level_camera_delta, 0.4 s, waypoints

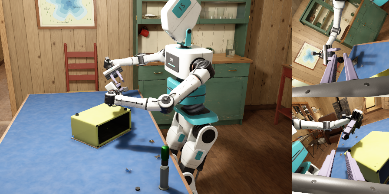R -167 553 1905, 40 26 -88, -84 48 -24, 32. L -153 547 1776, 13 4 99, 59 80 -11, 20. Base. Camera 829, 0 33 95, 100 -1 0

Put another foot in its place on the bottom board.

L467522417461484466494 B500500500
